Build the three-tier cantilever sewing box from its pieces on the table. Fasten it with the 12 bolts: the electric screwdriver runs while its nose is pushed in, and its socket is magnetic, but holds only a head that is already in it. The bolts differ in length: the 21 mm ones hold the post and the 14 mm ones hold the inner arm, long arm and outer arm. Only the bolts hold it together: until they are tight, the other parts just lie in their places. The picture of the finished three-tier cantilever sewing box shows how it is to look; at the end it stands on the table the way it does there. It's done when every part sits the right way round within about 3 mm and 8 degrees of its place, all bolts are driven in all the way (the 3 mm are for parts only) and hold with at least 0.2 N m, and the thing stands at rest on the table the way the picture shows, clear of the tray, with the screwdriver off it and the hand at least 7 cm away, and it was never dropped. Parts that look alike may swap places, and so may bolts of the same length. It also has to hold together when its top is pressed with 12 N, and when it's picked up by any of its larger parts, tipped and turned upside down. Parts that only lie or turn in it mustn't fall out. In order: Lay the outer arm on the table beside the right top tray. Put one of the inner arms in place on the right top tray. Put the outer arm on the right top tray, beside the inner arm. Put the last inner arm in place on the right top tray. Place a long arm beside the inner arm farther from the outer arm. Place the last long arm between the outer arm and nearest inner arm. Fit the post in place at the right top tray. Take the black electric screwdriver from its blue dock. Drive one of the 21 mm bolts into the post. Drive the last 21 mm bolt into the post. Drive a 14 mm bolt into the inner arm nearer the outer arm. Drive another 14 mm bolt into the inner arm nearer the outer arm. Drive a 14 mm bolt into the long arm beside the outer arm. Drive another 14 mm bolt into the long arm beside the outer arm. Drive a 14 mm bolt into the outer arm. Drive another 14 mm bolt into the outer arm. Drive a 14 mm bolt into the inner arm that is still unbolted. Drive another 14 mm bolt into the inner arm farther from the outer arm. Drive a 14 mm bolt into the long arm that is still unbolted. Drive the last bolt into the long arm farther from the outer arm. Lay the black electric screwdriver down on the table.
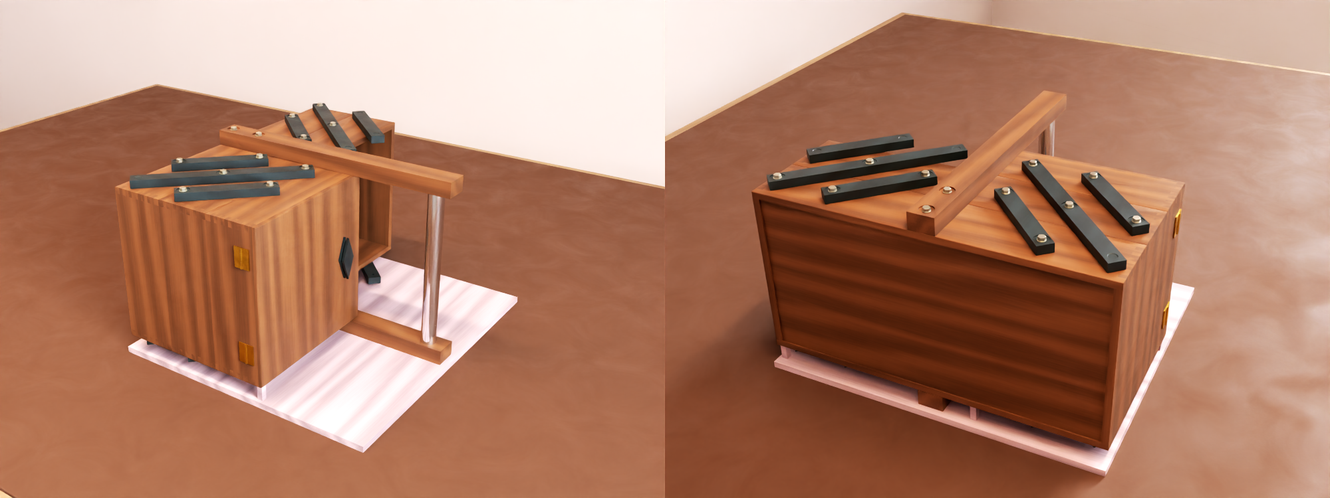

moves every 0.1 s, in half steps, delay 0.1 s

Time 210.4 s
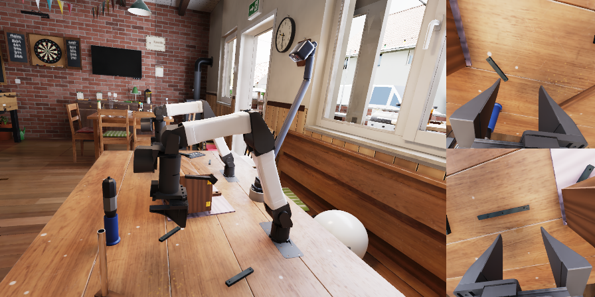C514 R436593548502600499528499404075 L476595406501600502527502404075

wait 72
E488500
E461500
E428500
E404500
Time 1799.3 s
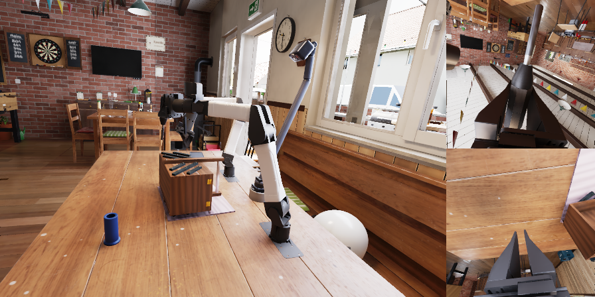C514 R454580569464592486543503410014 L430531511417508555446506416034

L485426464499492514500
L472444437491486507500
L457480407484480500500
L448532378477476490500
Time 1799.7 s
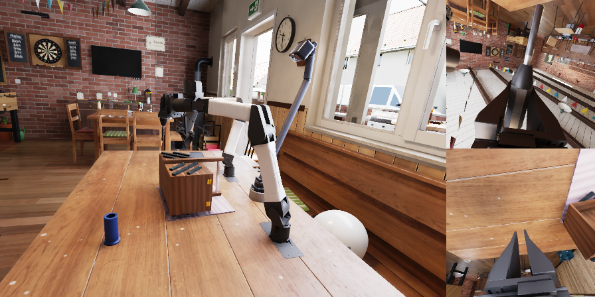C514 R454580569464592486543503410014 L429531507416514552448504415034

L456552357474472483500
L475534347473474485500
L491522348475476485500
L505520352475478485500
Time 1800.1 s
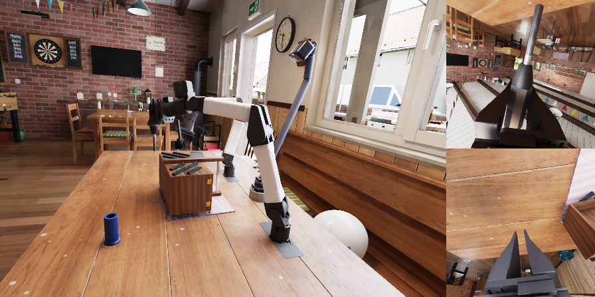C514 R454580569464592486543503410014 L424543487413532538459498409034

L515512353477478486500
L523506352477478486500
L531500350477480486500
L535494351479480486500
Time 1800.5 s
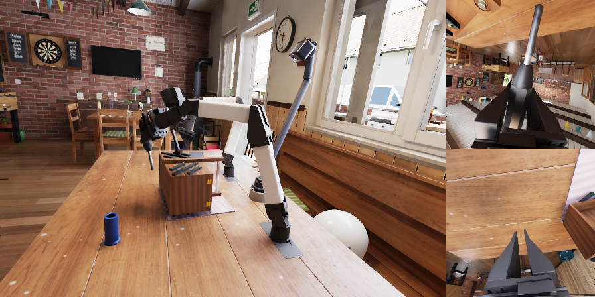C514 R454580569464592486543503410014 L425557468418552524467493406034

L543492350479480486500
L551496350480478484500
L559500353482480480500
L564506358482480476500
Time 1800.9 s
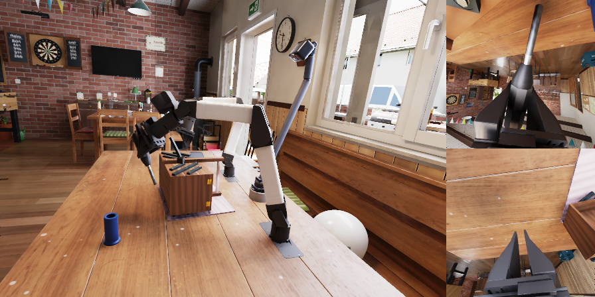C514 R454580569464592486543503410014 L430566447426567511475488404034

L570524360483480470500
L574552365484480460500
L583568370486480454500
L591572374487480450500
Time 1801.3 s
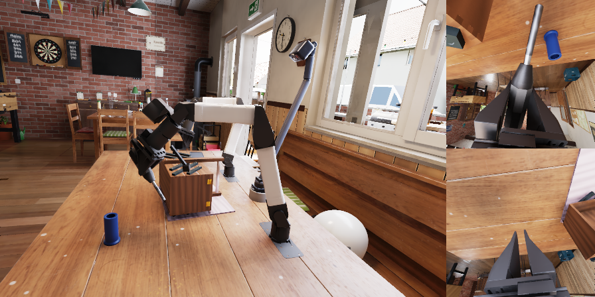C514 R454580569464592486543503410014 L439575429441581499483487402034

L594572381489480449500
L597574391491482447500
L605578398494482443500
L614582403496482439500
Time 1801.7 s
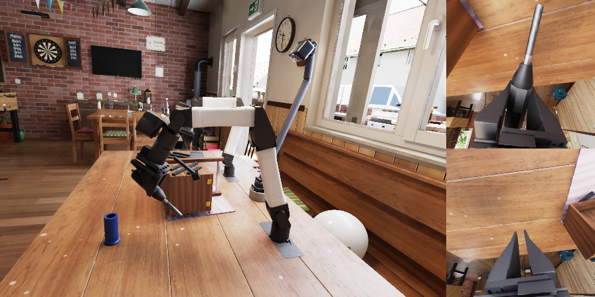C514 R454580569464592486543503410014 L452585413462592492490487401034

L626582410498482436500
L633578415501484434500
L640576424505484432500
L643570432509484431500
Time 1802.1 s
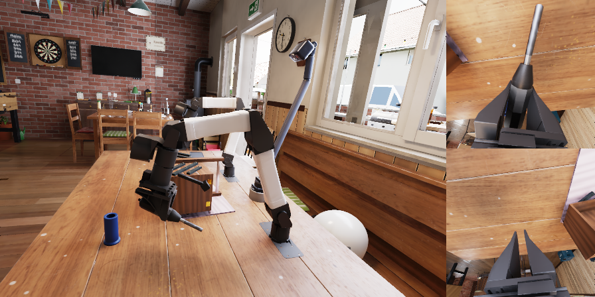C514 R454580569464592486543503410014 L468596401490599491498491400034

L641568442511484433500
L632566451512486439500
L602564462509490453500
R513504507 L565560472505496470500
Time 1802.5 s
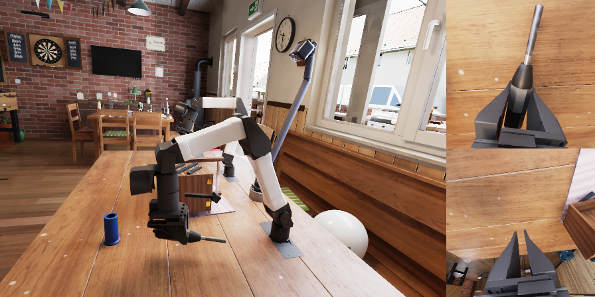C514 R454580569464592486543503410014 L484607394517598498506497400034

L534550481
L513542487
L503540488
L503538490
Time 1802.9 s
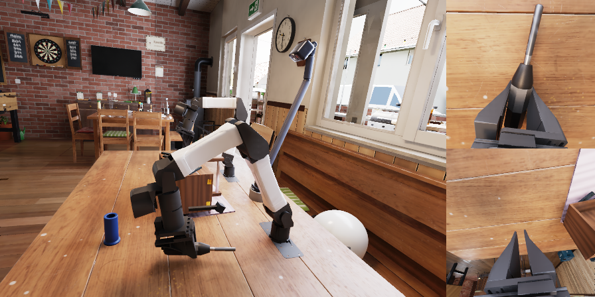C514 R454580569464592486543503410014 L488613392523597500507498400034

L505540490
L509538493
L509534493499502494500
L509528495
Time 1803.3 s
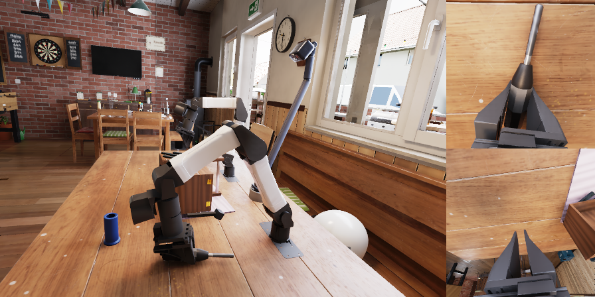C514 R454580569464592486543503410014 L487618392522597500506498400034

L509522495
L507522495
L507524495
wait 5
L509522495501502494522
L508520497500500496500
L508518499
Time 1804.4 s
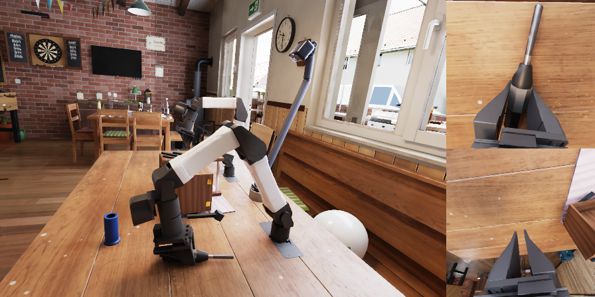C514 R454580569464592486543503410014 L487618390522597497505495400056

L509518513508496497500
L511516515
L509492513506498497500
L505460511506498501500
L503434510504498502500
L505414509
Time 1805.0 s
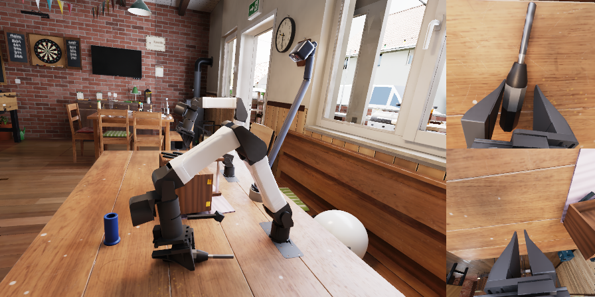C514 R454580569464592486543503410014 L488617390523597498506497400056

L497400506
L494398503
L497408506
L501422508502498504500
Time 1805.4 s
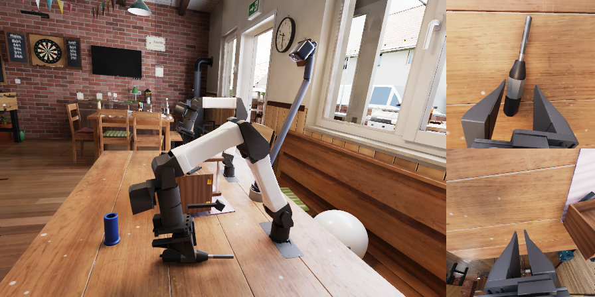C514 R454580569464592486543503410014 L487606390521598498506496400056

L505438509
L503448508
L501456508501498506500
hold
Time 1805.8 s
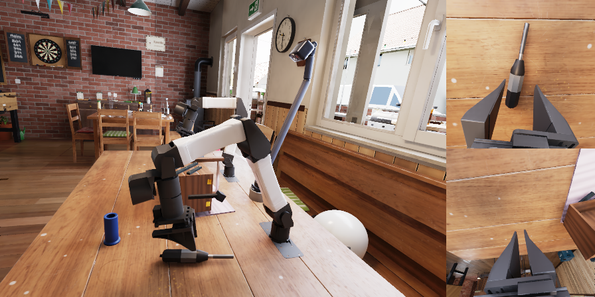C514 R454580569464592486543503410014 L487601390523597499506497400056

hold
hold
hold
hold
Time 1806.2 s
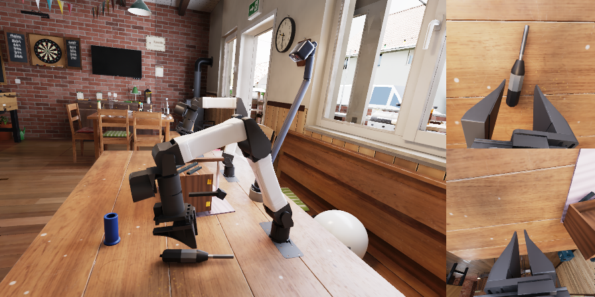C514 R454580569464592486543503410014 L488601391523597499506497400056

hold
hold
hold
hold
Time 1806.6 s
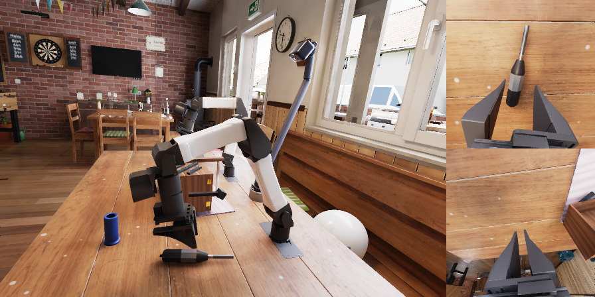C514 R454580569464592486543503410014 L488601391523597499506497400056

hold
hold
hold
hold
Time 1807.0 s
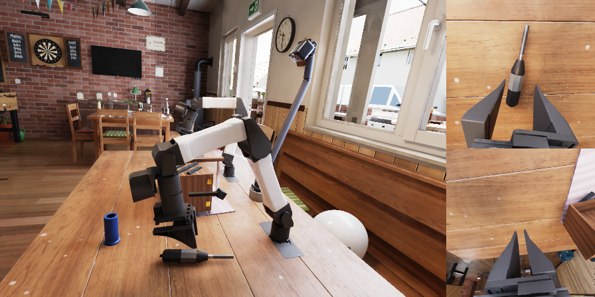C514 R454580569464592486543503410014 L488601391523597499506497400056

done
